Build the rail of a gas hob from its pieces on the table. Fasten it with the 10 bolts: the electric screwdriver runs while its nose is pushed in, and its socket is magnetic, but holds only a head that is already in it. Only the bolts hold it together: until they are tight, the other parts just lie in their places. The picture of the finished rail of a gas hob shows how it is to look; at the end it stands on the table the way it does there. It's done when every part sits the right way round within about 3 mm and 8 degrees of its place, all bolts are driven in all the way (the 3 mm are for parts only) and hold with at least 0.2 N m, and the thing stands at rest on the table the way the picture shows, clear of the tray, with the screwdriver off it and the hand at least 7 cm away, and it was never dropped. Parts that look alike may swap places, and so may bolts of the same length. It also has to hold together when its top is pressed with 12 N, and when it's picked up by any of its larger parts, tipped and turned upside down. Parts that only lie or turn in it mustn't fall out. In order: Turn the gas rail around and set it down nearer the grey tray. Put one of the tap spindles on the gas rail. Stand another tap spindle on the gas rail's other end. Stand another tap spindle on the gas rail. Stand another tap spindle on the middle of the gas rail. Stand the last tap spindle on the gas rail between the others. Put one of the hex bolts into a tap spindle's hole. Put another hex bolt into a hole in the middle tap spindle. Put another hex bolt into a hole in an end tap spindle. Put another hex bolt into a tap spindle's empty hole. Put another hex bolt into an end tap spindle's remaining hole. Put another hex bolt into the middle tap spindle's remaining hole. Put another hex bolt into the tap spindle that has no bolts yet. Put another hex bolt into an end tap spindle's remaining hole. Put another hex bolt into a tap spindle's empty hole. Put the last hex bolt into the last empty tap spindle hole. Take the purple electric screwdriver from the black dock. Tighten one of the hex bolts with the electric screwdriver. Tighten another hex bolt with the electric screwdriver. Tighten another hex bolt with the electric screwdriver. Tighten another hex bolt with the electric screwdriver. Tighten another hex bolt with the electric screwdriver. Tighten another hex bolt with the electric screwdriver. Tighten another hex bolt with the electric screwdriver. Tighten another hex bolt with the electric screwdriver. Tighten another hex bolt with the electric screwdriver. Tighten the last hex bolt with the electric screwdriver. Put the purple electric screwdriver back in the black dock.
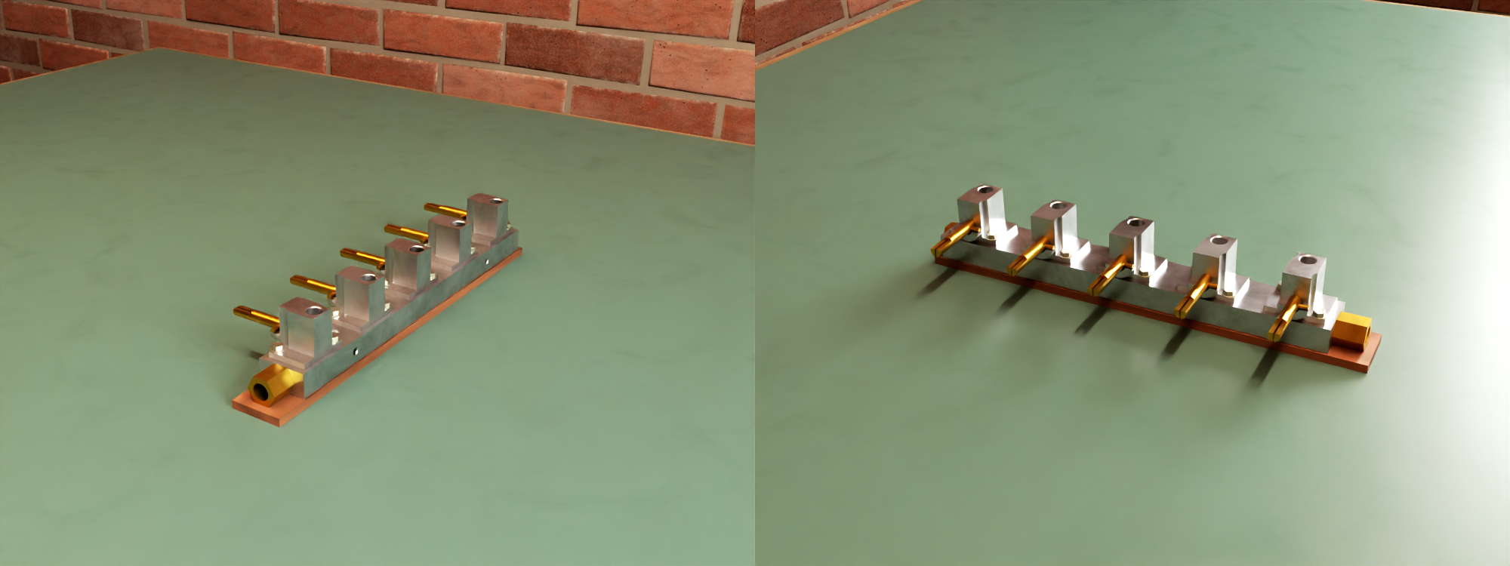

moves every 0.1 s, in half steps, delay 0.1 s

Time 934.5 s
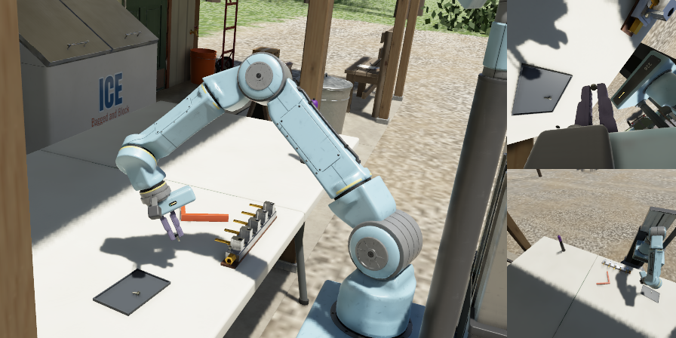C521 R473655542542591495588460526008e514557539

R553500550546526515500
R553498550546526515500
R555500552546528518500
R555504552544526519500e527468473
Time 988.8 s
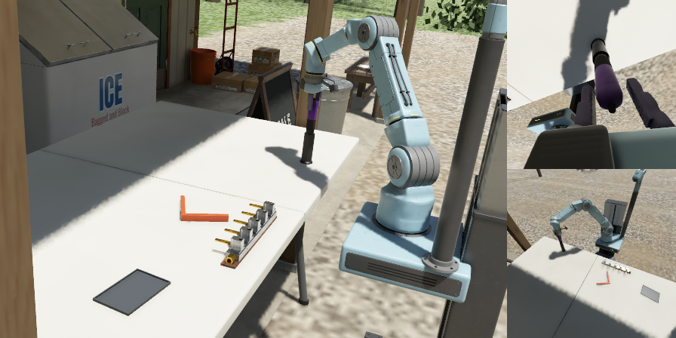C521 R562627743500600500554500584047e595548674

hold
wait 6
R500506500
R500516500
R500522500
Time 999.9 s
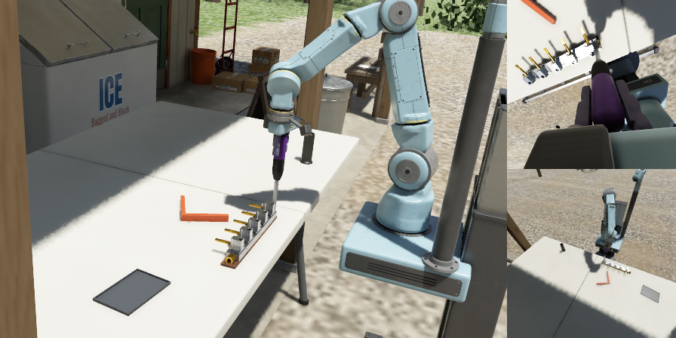C521 R527627617500600501554499584032e593528623

hold
R499508501
R500508500
R501508501
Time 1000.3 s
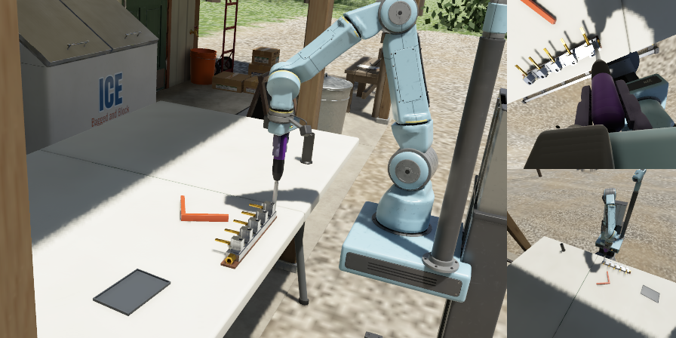C521 R527627617500600501554499584032e593528623

R501508501
R501510501
hold
R501510501
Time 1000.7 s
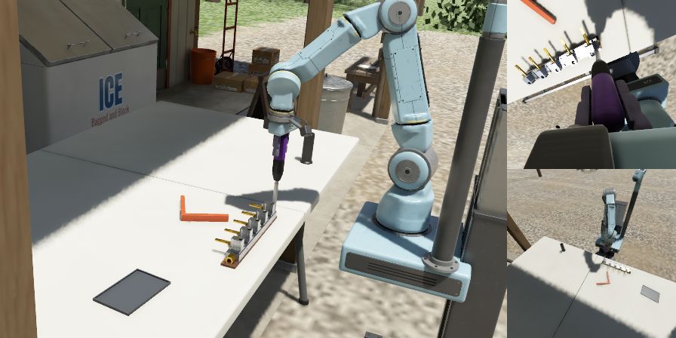C521 R528628617500600501554499584032e593528623

hold
R500510503
hold
R500510503
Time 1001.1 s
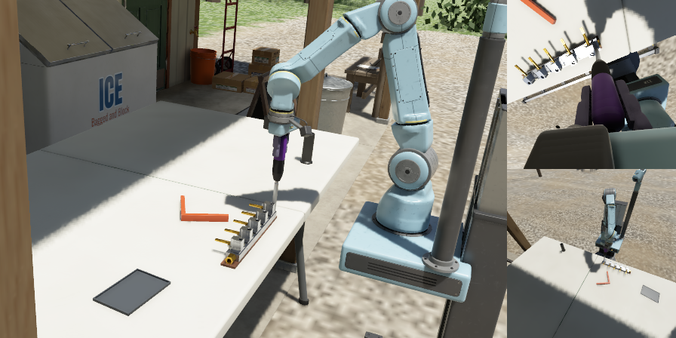C521 R527628617500600501554500584032e593528623

hold
hold
hold
hold
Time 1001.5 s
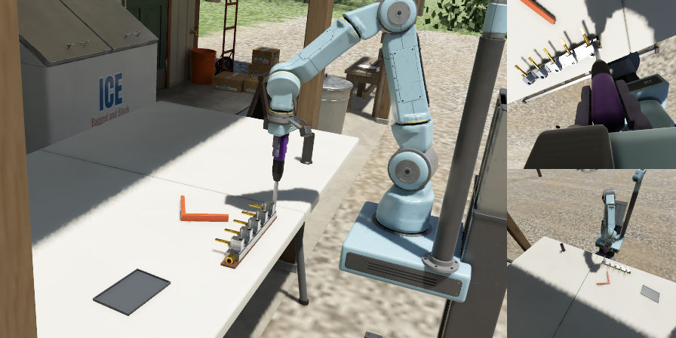C521 R527628618500600500554500584032e592528623

hold
hold
hold
hold
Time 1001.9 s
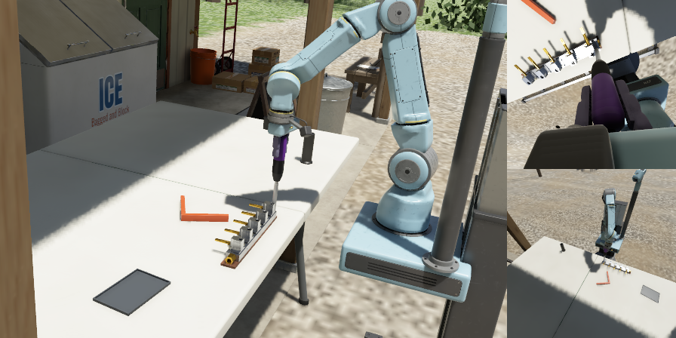C521 R527628618500600500554500584032e592528623

hold
hold
hold
R500500500
R500492500
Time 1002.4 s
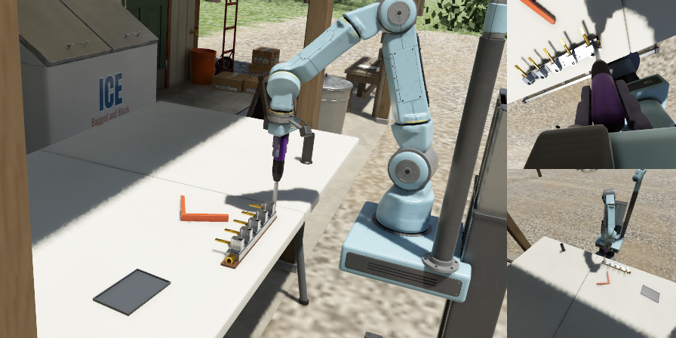C521 R527628618500600500554500584032e592528623

R500486500
R500482503
R503472506
R505468509
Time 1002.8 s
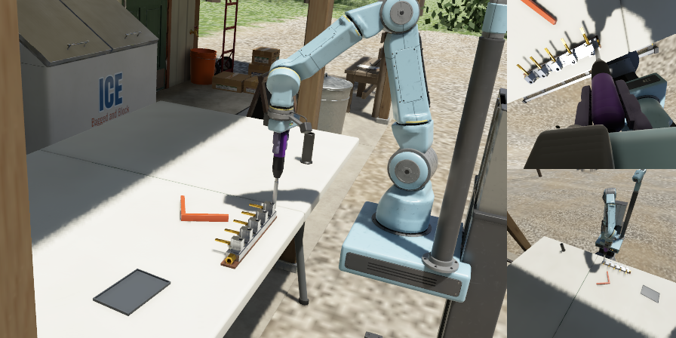C521 R527625618500600501554499584032e594528623

R502458509
R493454501
R474464477
R460484461
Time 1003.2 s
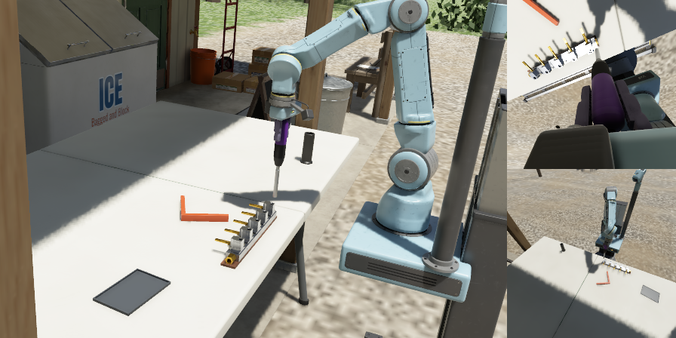C521 R527616618500600501554499584032e599526621

R457506461500498500500
R469520474
R486526488
R500526500
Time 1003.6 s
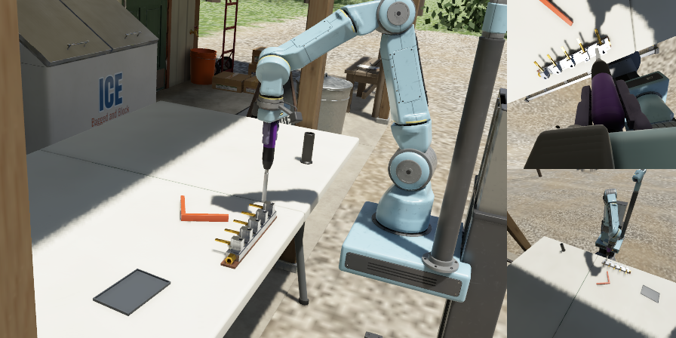C521 R519618611500600501553499585032e591528622

R504520504
R503514506
R503512503
R501508501
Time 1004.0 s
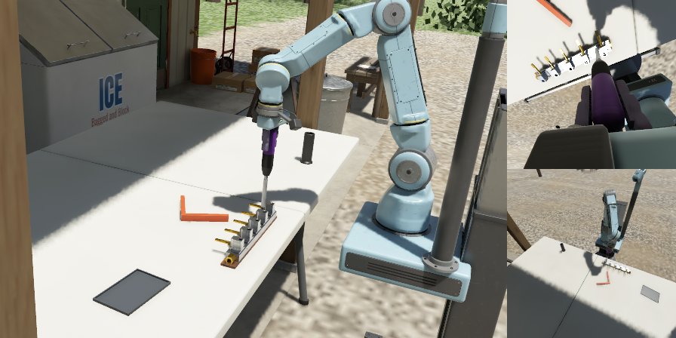C521 R520623612500600501553499585032e589529623

R500504500
hold
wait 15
R501500501
R501502504497500500500
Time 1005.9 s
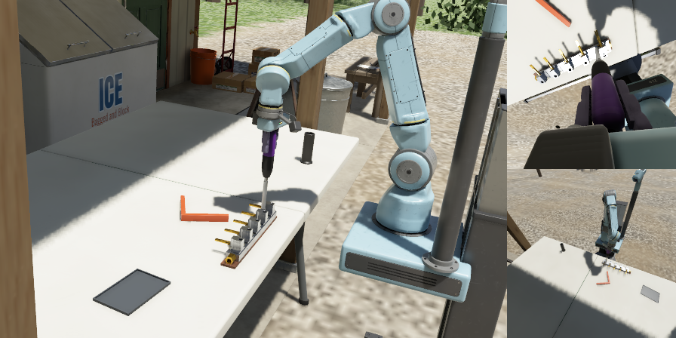C521 R520624612500600501553499585032e588529623

R500504503
R500506500
R500506497
R500504500
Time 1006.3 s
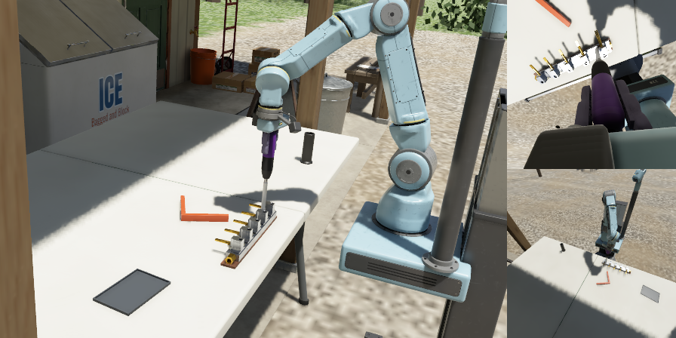C521 R520625613500600500553500585032e587530623

R500506500
R501508501
hold
R501506499
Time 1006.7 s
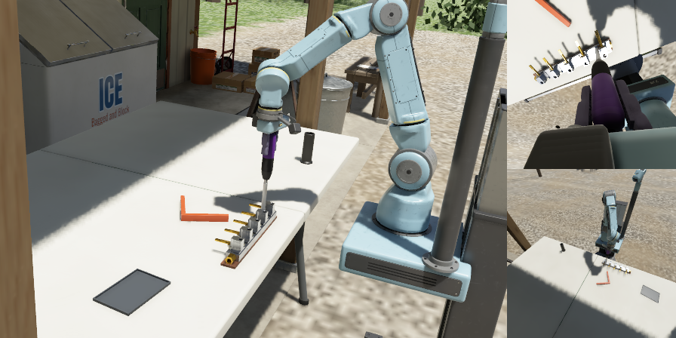C521 R520626613500600500553500585032e587530624

R501508499
R500510500500500500500
R500512500
R500510500
